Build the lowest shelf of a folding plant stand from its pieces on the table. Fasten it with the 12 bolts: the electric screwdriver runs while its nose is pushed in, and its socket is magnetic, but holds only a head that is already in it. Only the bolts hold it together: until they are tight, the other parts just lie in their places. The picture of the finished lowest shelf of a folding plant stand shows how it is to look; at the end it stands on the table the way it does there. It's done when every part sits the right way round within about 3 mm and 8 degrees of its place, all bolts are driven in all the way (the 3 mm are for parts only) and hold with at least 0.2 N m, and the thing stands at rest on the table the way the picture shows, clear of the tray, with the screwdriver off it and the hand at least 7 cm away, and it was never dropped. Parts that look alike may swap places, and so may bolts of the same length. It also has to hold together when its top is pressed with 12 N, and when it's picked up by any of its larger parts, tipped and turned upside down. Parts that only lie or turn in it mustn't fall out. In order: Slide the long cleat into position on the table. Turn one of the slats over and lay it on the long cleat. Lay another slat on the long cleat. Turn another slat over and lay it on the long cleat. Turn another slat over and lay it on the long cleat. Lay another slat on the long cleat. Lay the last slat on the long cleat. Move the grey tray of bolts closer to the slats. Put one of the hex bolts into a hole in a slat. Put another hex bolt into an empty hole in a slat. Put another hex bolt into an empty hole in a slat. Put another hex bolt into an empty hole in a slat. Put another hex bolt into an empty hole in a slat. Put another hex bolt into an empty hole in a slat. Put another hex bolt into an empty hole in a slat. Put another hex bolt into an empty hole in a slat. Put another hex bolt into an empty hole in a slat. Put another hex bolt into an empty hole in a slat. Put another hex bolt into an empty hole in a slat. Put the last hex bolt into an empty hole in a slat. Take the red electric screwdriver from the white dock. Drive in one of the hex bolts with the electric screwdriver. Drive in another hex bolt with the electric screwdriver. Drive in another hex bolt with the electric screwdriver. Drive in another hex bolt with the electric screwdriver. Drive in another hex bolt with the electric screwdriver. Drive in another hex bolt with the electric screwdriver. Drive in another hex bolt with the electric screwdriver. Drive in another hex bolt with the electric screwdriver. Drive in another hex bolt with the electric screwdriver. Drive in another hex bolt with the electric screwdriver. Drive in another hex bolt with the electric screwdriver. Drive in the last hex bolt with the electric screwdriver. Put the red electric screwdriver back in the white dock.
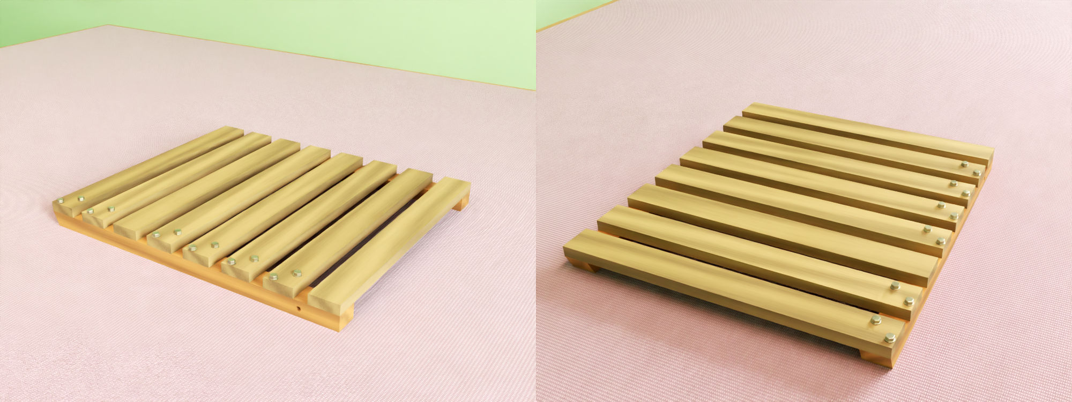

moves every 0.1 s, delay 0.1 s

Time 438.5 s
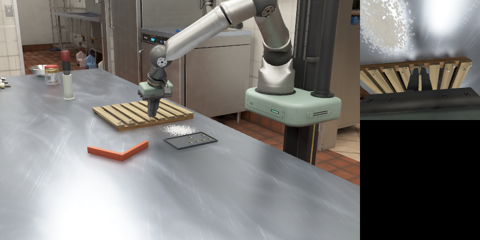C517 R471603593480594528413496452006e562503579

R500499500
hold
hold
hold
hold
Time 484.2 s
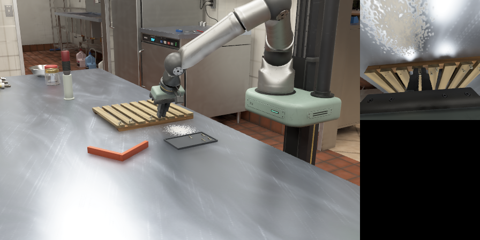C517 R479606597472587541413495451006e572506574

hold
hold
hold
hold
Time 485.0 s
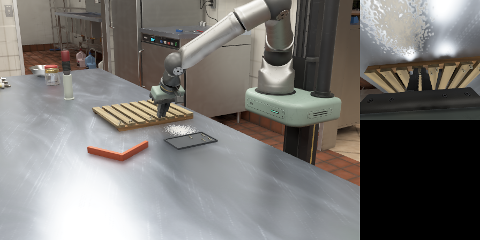C517 R479606597472587541413495451006e572506574

hold
hold
hold
hold
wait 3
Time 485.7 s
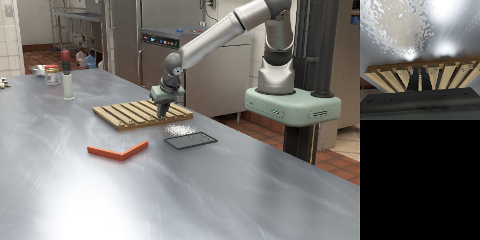C517 R479606597472587541413495451006e572506574

hold
hold
hold
hold
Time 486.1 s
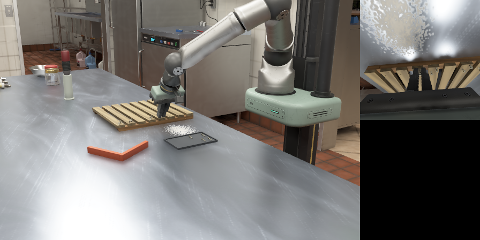C517 R479606597472587541413495451006e572506574

hold
hold
R500500500500500500514
R500500500500500500508
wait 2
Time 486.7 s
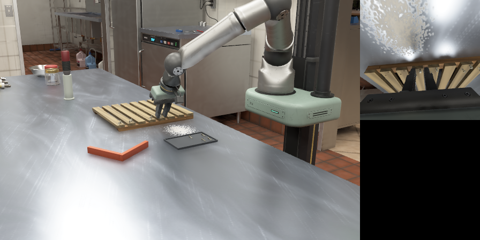C517 R479606597472587541413495451014e572506574

R500496500
R500488499
R502484497497500498500
R506487492492500495500
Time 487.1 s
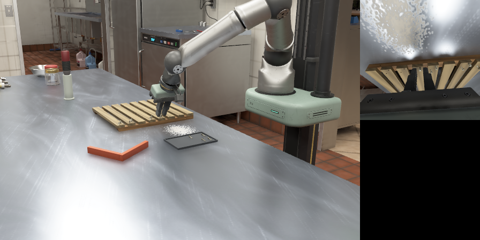C517 R479604597472587541413495451014e573504574

R508493489488500493500
R510499487486500492500
R510502486485500491500
R510503486485500491500
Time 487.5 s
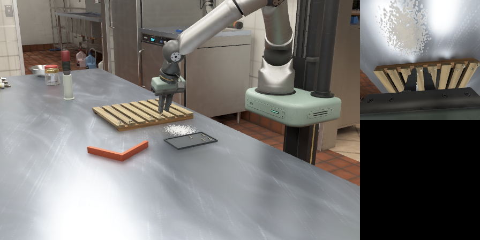C517 R481600593479593529413495452014e570494583

R510503486485501491500
R510504486484501491500
R509504486484500491500
R509503487485500491500
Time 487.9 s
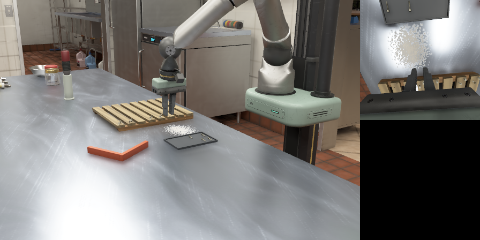C517 R486601587492599507412496453014e562487593

R510502487485500491500e484495516
R510501487484500492500
R510500486484501492500
R510499487485501491500
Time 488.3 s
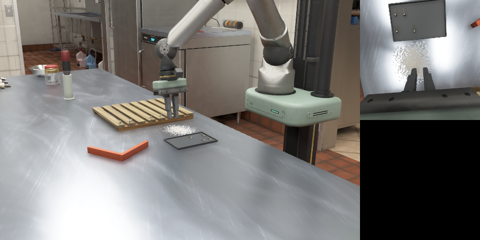C517 R491601580507598481411497454014e555485600

R510499487485500491500
R509499488485500491500
R509500488485500491500
R509501488484500492500
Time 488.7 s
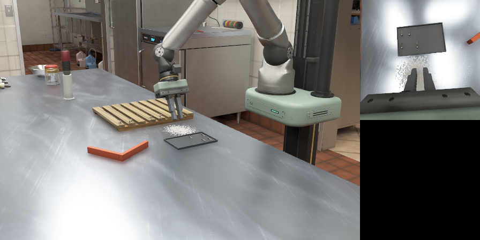C517 R495600574519589459411499455014e548485607

R509504488484501492500
R509509488485501492500
R507511489487500493500
R506509492490500494500
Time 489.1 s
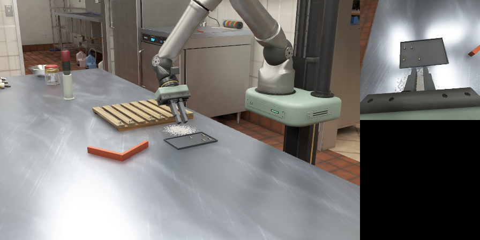C517 R499602569529574440410499456014e539489611

R504506495493500496500
hold
hold
hold
